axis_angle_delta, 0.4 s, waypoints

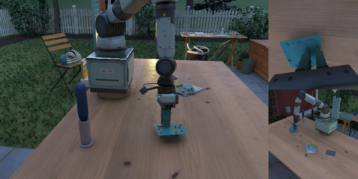R 291 -367 805, 4 -18 -98, -22 96 -18, 19. Camera 261 -1102 1241, -12 92 -38, 99 13 0

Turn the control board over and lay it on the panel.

position: 4.8 12.4 0.4; rotation: 0.00 0.00 -1.00 26.3; gripper: 1.0
